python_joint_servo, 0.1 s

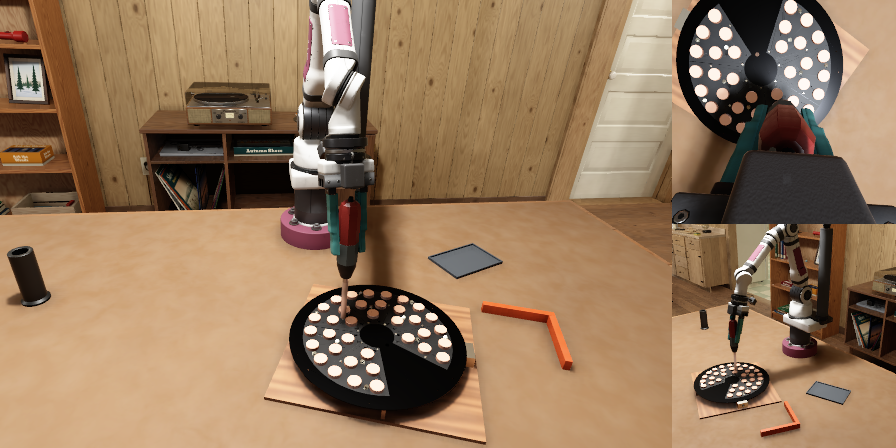R joints 0 10 123 -6 37 -21, 371 10 178, 27 4 -96, 15 -99 0, 32. Camera 951 -117 520, -88 16 -46, 16 99 4
arm.servo_j([-0.004, 0.173, 2.147, -0.098, 0.644, -0.358])
arm.gripper.move(0.032)

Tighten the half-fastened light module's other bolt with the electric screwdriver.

arm.servo_j([-0.005, 0.182, 2.147, -0.100, 0.640, -0.353])
arm.gripper.move(0.020)
